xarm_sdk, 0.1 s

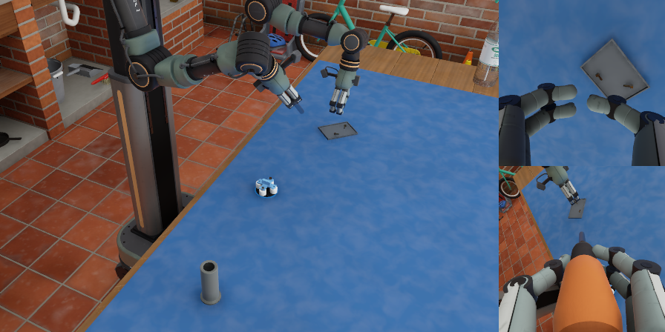R 476 -82 315, 3 68 -73, 87 -38 -32, 21, tips 0 -19 145, 12 20 146, -12 18 146. L 504 245 100, -1 -21 -98, -9 97 -21, 11, tips 0 14 129, 12 -13 131, -12 -13 131. Base. Camera 959 -1062 924, -41 68 -61, 85 52 1
right.set_servo_cartesian([475.9, -81.9, 314.7, -156.1, -37.2, 51.1])
right.set_gripper_position(143)
right.move_thumb(0.0, -19.4, 145.1)
right.move_index(11.5, 20.0, 146.0)
right.move_middle(-11.5, 17.8, 145.9)
left.set_servo_cartesian([503.7, 245.0, 100.1, -167.9, -1.8, -175.1])
left.set_gripper_position(71)
left.move_thumb(0.0, 14.2, 129.3)
left.move_index(11.5, -13.4, 130.5)
left.move_middle(-11.5, -13.5, 130.7)
base.move(0.0, 0.0, 0.0)

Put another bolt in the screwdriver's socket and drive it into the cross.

right.set_servo_cartesian([475.9, -82.1, 315.4, -156.2, -37.2, 51.2])
right.set_gripper_position(43)
right.move_thumb(0.0, 3.7, 134.2)
right.move_index(11.5, -1.2, 137.1)
right.move_middle(-11.5, 1.8, 140.9)
left.set_servo_cartesian([509.2, 275.7, 80.8, -173.9, 1.7, -198.1])
left.set_gripper_position(72)
left.move_index(11.5, -13.1, 130.4)
left.move_middle(-11.5, -13.7, 130.9)
base.move(0.1, -0.1, 0.0)
